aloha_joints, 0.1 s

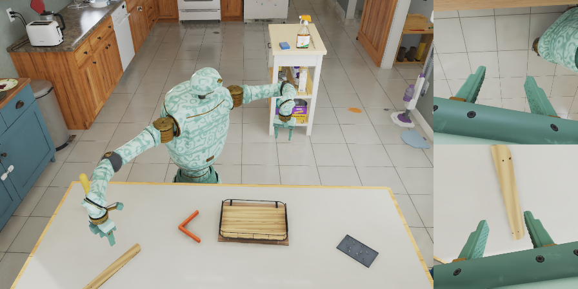R joints 93 86 -66 55 125 -125 92, 384 -727 171, 0 0 -100, 99 17 0, 56. L joints 98 68 -71 124 142 -128 -138, 430 302 182, 0 0 -100, -87 -49 0, 62. Torso joints 213. Base. Camera 1376 -947 1305, -62 51 -60, 66 75 -4
[1.717, 1.183, -1.240, 2.172, 2.473, -2.243, -2.407, 0.57, 1.630, 1.498, -1.156, 0.954, 2.185, -2.179, 1.609, 0.51, 0.213, 0.000, 0.000, 0.000]

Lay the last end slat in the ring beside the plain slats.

[1.719, 1.181, -1.241, 2.173, 2.474, -2.244, -2.402, 0.57, 1.629, 1.498, -1.156, 0.950, 2.185, -2.177, 1.604, 0.51, 0.213, 0.010, 0.011, 0.001]
